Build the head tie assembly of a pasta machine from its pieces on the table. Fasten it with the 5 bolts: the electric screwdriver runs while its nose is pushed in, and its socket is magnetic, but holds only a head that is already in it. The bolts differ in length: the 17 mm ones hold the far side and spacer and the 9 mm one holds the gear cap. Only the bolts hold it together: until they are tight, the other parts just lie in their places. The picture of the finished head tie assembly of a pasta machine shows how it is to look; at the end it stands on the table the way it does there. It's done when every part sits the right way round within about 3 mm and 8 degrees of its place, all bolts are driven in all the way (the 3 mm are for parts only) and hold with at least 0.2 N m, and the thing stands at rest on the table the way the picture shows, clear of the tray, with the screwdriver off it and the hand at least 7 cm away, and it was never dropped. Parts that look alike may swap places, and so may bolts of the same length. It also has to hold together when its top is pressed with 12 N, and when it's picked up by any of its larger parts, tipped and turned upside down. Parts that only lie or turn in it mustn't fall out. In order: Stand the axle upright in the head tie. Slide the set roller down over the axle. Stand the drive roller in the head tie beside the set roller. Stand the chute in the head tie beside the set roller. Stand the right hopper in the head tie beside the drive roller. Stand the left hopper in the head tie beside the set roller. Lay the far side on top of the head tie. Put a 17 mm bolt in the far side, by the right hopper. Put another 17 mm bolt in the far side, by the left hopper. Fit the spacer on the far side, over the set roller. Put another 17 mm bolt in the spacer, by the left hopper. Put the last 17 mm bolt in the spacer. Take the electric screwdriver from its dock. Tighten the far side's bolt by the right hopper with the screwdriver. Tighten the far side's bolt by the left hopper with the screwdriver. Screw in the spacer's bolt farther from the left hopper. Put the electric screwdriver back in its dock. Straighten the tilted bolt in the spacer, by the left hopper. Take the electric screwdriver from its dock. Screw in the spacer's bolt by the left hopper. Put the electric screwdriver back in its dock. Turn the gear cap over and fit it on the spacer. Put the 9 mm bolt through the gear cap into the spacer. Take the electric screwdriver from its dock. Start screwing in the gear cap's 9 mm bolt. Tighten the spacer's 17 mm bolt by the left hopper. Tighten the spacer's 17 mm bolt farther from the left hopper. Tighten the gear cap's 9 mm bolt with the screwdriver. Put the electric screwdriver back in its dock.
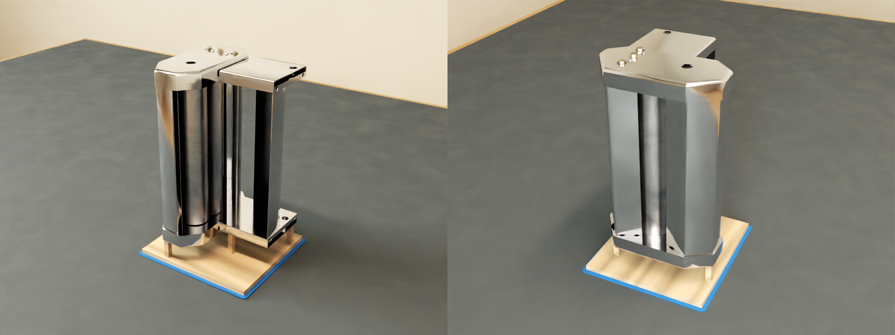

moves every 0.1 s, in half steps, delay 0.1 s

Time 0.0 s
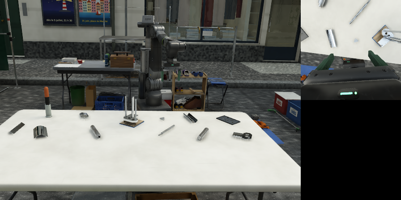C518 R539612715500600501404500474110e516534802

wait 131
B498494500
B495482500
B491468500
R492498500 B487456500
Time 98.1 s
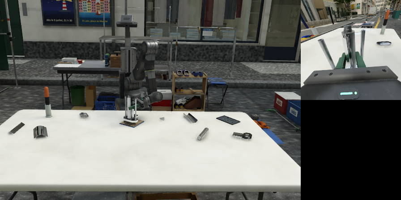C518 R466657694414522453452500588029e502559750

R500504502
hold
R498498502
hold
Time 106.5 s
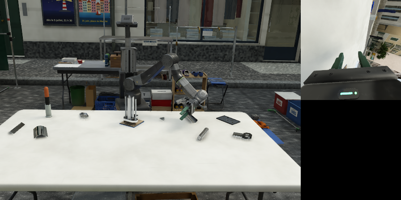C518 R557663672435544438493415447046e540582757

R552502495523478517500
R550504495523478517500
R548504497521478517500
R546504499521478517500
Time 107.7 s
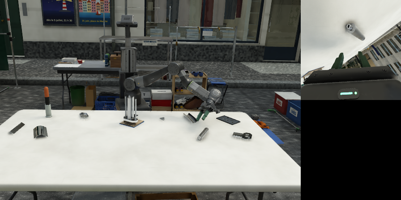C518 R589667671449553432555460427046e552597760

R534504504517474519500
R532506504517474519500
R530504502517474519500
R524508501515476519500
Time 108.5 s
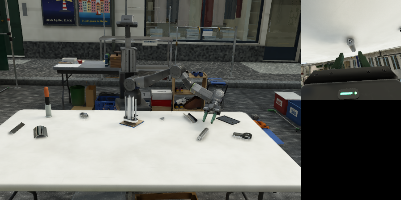C518 R601671671460557429585495448046e555603761

R493512486504490506500
R493510490
hold
R498500502500500500500
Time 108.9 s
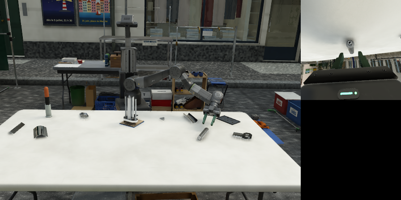C518 R600673668462558428588500453046e555603760

hold
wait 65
R498498500
R494504492
R489512485
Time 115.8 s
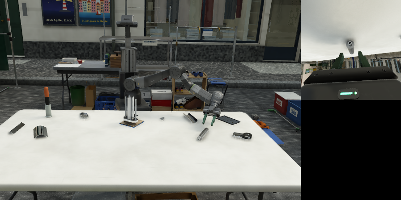C518 R600673668462558428588500453046e555604759

R485522477
R482528471498498500500
R480530469
R482526473
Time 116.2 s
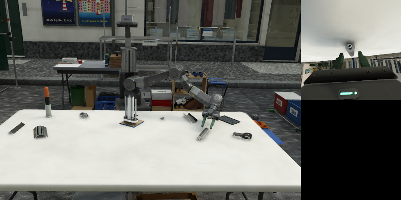C518 R598678663462558428589500454046e554607756

R487522481500500500500
R489516485
R494506492
hold
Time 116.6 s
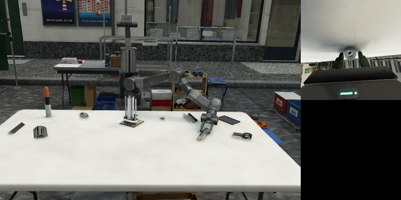C518 R595683658462557428589501454046e553611753

R498498502500500500460
R498498502500500500460
R498498500500500500460
hold
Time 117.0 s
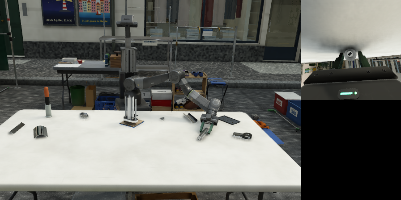C518 R595684658462557428589501454029e553611753

R498498502500500500471
hold
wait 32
R498494502
R498486502
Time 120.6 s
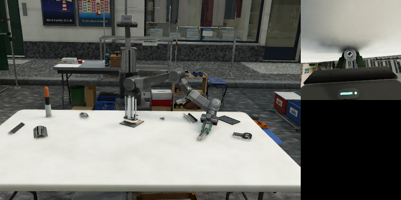C518 R595684658462558428589501454029e553611753

R498474502
R498464500
R498464500
R498478500
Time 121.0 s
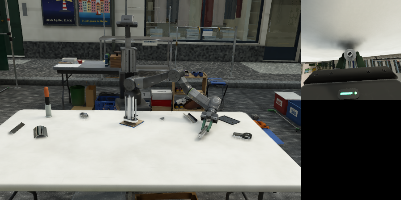C518 R595679658462558428589501454029e553609753

hold
R498496502
hold
R498496502498500500500
hold
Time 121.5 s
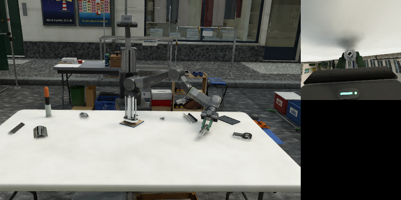C518 R595678658462558428589501454029e552607754

R498494502
R498484502
R498470500e502478500
R498454500e502460498
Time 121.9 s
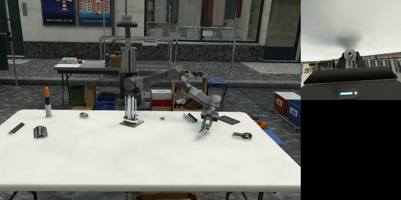C518 R595676658462558428589501454029e552607754

R498442500e504448498
R498440502e504444498
R498436502e504440498
R498438502e506440498
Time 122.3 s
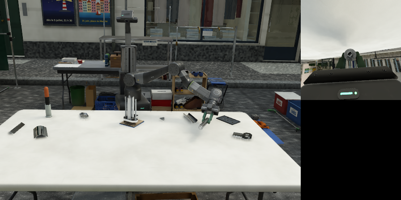C518 R595662658462558428589500454029e552593754

R498446502e508446496
R498460500e508456496
R498474500e508472496
hold
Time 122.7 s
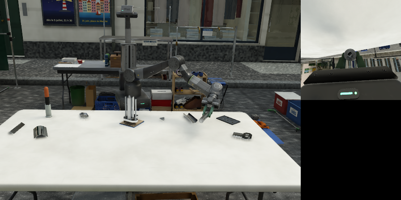C518 R595654658462558428589501454029e552584754

hold
R498498502
hold
hold
hold
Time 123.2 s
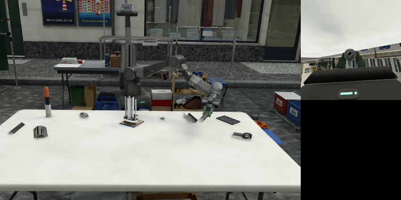C518 R595654658462558428589501454029e552584754

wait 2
R496494502498504498500
R492494502496510492500
R488496503493514488500
R482494503493518486500
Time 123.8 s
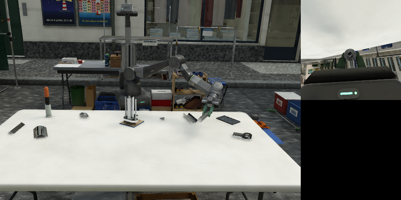C518 R594654658461558429586496450029e552584754

R478492503493522484500
R474492503493526480500
R470492504491528478500
R464490504489528481500
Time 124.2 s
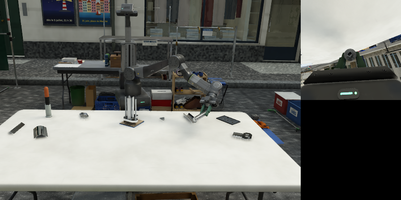C518 R590653659456560433575483436029e551583753

R462492502489528481500
R462490502489528481500
R462490504489530481500
R462490504489530481500
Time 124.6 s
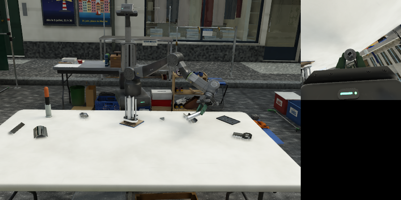C518 R582652659452562438556467424029e549579752

R460490504489528483500
R458490504489528483500
R456490504489530483500
R458490504487530483500
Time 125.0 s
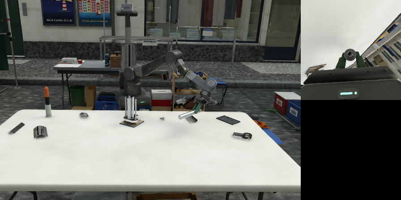C518 R573651660448565445532455417029e546575751

R458488504487530483500
R456490504487530485500
R454488503487530485500
R456488504487530485500
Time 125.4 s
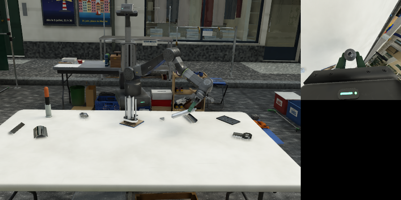C518 R565649660444567451506444417029e542571749

R456488504487532485500
R456488504487532487500
R456490504487530487500
R456490506485530487500
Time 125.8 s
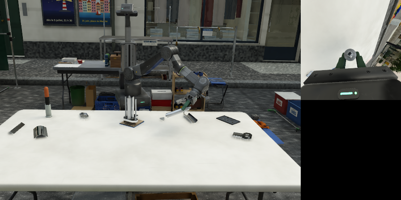C518 R555647661441569458480437425029e538566748

R454488505485532487500
R454490505487532489500
R456488504487532489500
R456488506485532489500
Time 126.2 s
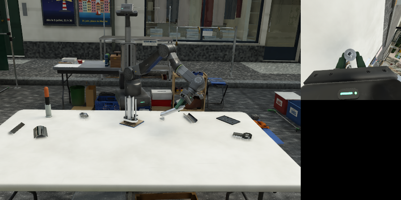C518 R546646661439571465457433439029e533562747

R456488506485530489500
R456488504485530491500
R456488504485532491500
R456490504485532491500
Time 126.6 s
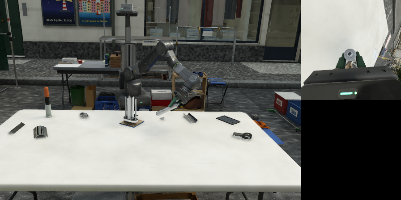C518 R536644662437573473437432462029e527558745

R454490505485532491500
R454490505485532491500
R456490506486534493500
R454488507486534493500
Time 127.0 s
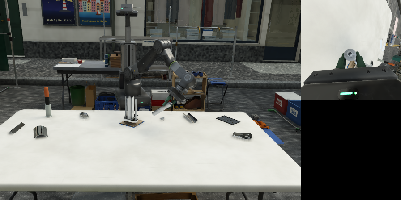C518 R528642663437575479427434483029e524555744

R454488507486532493500
R454488507486532495500
R458490506486532495500
R458490506486532495500
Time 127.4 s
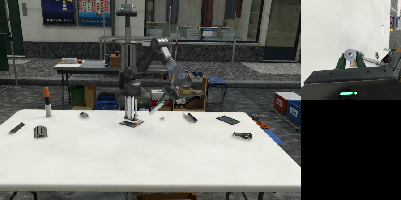C518 R518641664436576487423437510029e519552743

R456488506486534495500
R456488506486534495500
R458490506486534497500
R460490508486532497500
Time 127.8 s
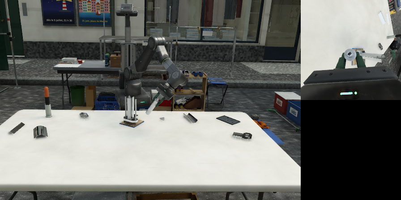C518 R509639665437578495426443536029e514550742

R458488506486532497500
R458488506486534497500
R458490508488534499500
R460490508488534499500
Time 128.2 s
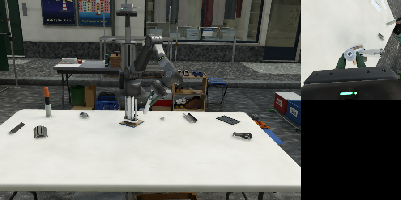C518 R500637666439579502437450559029e509548741

R460490508486534499500
R460490508486534501500
R462490508486534501500
R464490508486534501500
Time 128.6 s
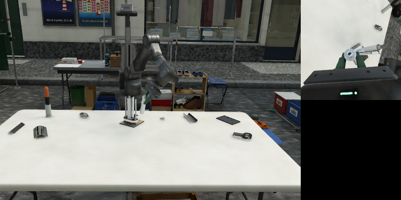C518 R491636668441580510457458580029e503546740

R464490508486534501500
R462492508488534501500
R463492510488534503500
R465490510488534503500
